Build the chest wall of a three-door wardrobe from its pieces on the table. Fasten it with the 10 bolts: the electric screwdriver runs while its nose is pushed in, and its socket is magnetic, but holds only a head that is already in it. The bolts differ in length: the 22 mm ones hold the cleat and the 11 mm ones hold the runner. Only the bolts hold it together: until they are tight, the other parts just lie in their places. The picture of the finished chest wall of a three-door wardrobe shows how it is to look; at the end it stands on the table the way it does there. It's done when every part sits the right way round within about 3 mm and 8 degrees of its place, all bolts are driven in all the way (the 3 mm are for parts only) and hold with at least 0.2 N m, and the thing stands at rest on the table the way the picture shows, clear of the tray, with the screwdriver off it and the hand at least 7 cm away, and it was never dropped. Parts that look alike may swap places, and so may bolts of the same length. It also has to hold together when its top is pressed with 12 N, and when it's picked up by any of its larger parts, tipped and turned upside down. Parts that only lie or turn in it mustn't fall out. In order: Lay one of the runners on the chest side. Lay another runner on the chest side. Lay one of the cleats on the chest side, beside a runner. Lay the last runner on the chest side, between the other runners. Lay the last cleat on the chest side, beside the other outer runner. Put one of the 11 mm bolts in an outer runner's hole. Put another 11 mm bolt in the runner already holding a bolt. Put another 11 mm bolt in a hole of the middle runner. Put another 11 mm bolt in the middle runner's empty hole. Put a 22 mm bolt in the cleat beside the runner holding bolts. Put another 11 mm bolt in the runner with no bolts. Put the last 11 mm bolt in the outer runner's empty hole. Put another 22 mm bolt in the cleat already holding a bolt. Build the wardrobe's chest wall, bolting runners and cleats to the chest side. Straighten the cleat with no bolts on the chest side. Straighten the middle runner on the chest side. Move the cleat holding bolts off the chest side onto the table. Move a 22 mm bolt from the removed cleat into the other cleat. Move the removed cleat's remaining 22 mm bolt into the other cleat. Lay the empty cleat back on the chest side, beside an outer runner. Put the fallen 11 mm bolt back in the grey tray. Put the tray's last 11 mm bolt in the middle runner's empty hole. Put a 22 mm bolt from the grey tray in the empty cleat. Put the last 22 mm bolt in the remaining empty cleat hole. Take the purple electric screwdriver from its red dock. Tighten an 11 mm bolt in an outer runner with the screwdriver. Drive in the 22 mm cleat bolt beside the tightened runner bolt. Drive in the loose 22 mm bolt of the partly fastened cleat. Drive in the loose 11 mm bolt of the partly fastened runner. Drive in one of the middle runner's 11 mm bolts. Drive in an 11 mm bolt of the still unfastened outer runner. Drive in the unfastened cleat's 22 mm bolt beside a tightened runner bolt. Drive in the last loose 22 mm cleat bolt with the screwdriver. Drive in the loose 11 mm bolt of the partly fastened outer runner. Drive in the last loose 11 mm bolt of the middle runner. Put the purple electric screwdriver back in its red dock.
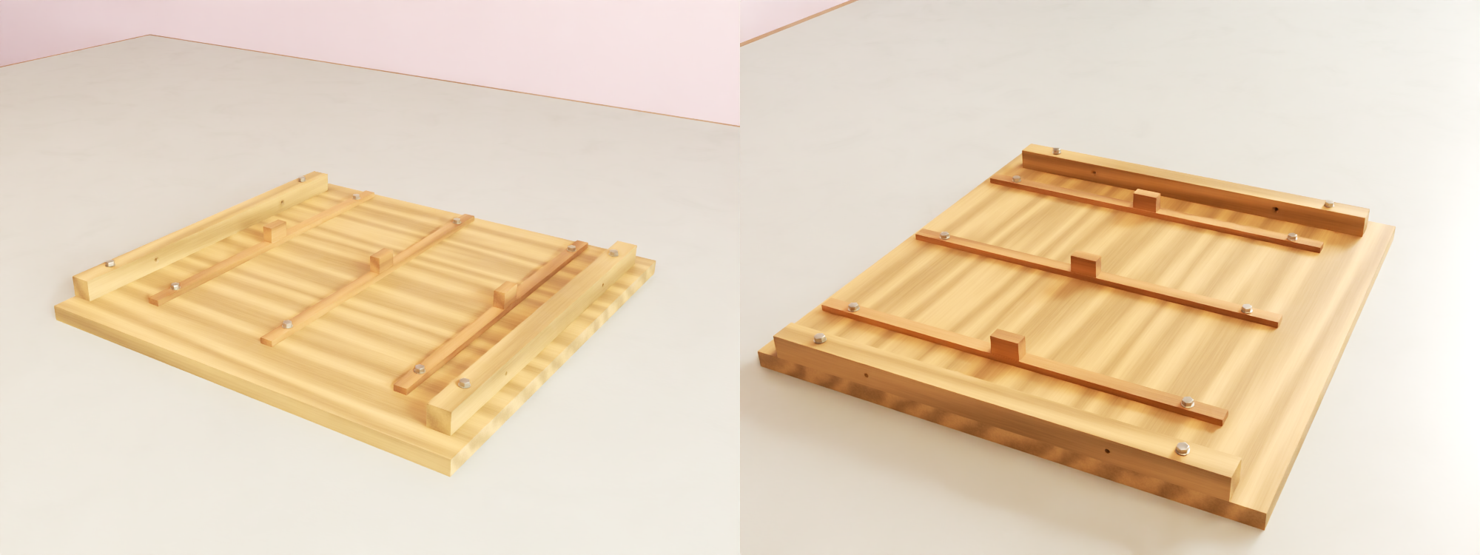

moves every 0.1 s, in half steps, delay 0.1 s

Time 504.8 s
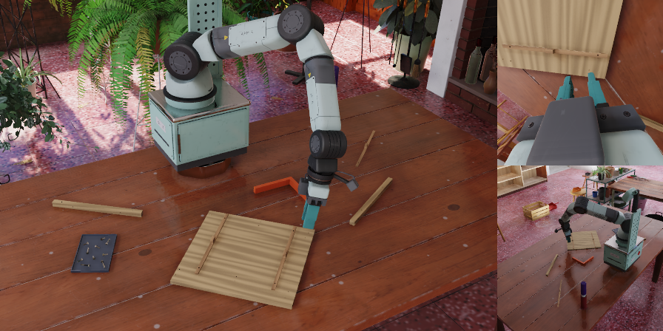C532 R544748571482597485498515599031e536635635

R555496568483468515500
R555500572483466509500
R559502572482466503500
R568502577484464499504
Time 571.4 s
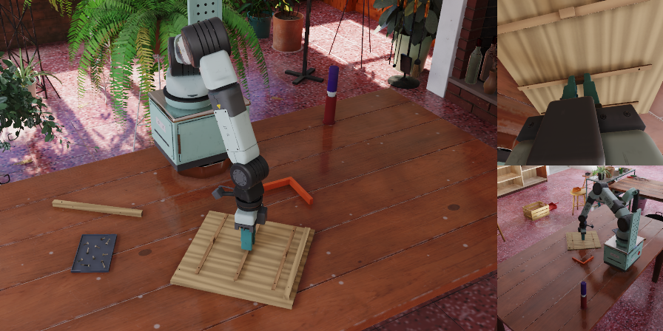C532 R503759560500600500474500403017e476629588

hold
hold
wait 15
R500502500
R500504500
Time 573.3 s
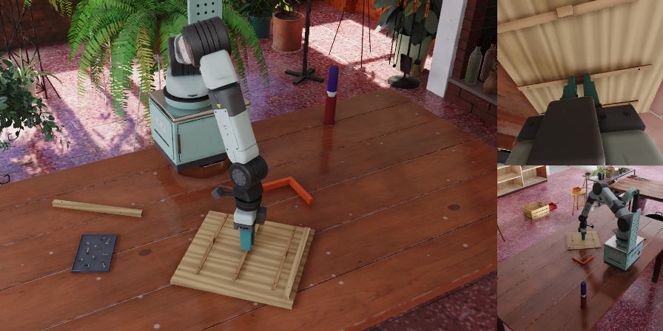C532 R502759559500600499473499404017e476629588

R500506500
R500506500
R500504500
R500504500
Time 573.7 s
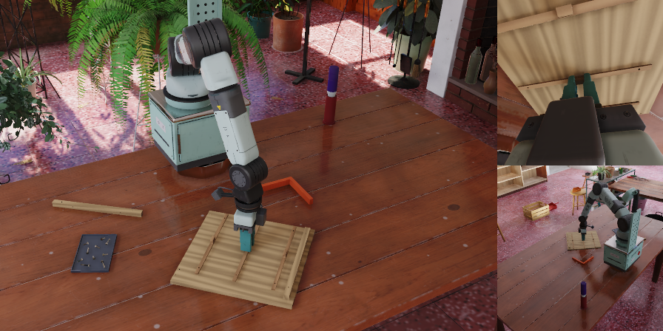C532 R502760559500600499473499404017e476629588

R500506500
R498506500
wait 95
R500504500
R500502500500500500515
R500502500500500500509
hold
